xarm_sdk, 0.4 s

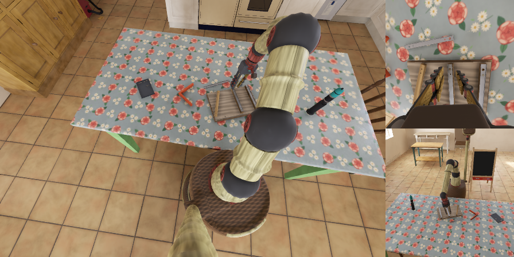R 568 -309 840, 3 18 -98, -10 -98 -18, 34. Base. Camera 34 168 1623, 38 -13 -92, -31 -95 0
arm.set_servo_cartesian([567.6, -309.2, 839.6, -169.4, -0.7, -6.1])
arm.set_gripper_position(220)
base.move(0.0, 0.0, 0.0)

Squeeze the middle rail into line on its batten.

arm.set_servo_cartesian([566.2, -309.6, 832.6, -169.5, -0.6, -5.5])
base.move(-0.1, -0.1, 0.0)
